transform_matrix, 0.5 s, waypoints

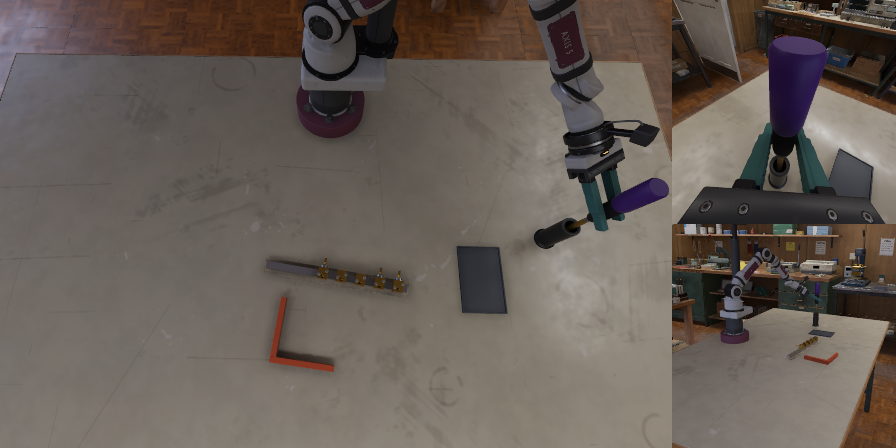R 355 506 187, 74 43 -51, 50 -87 0, 29. Camera 559 9 781, -30 1 -95, -1 100 1
matrix: 0.441 0.502 0.744 0.355 0.253 -0.865 0.433 0.506 0.861 -0.002 -0.509 0.187; gripper: 0.029

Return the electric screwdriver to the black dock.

matrix: 0.438 0.502 0.746 0.356 0.260 -0.865 0.429 0.506 0.861 0.006 -0.509 0.133; gripper: 0.000
